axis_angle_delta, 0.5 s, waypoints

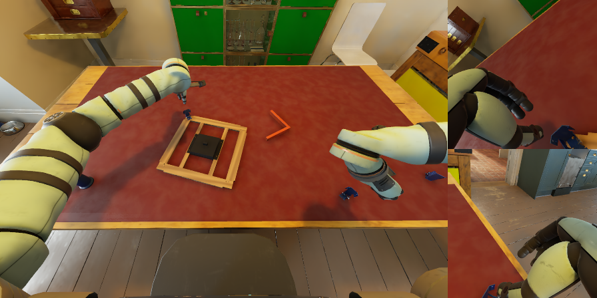R 308 -409 139, 27 -44 -86, -85 -53 0, 24, tips 13 14 104, 12 64 105, 5 37 62. L 701 174 113, 7 2 -100, -89 -44 -7, 19, tips 13 -23 105, 18 -55 105, 4 -55 105. Base. Head 0 46. Camera 171 -1 536, 54 0 -84, 0 -100 0

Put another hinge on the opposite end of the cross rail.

right position: 0.3 -0.7 -9.8; rotation: 0.98 0.13 -0.12 0.4; gripper: 2.4; index: 0.0 0.0 0.0; middle: 0.0 0.0 0.0
left position: 0.0 0.0 0.0; gripper: 1.9; thumb: 0.0 0.0 0.0; index: 0.0 0.0 0.0; middle: 0.0 0.0 0.0
base: 0.0 0.0 0.0
head: -0.1 0.0
